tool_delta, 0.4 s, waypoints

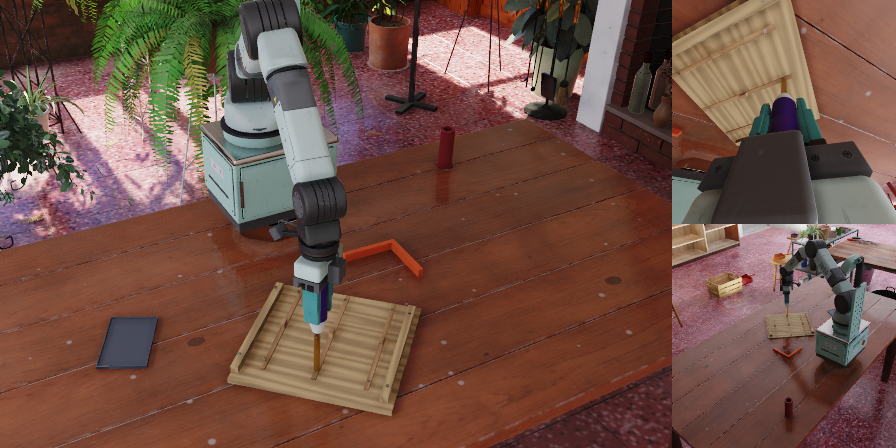R -18 910 1148, -1 100 -1, -43 -2 -90, 35. Camera 1068, 1 54 84, 100 -2 0

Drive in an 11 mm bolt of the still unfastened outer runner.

R500500487500500499490
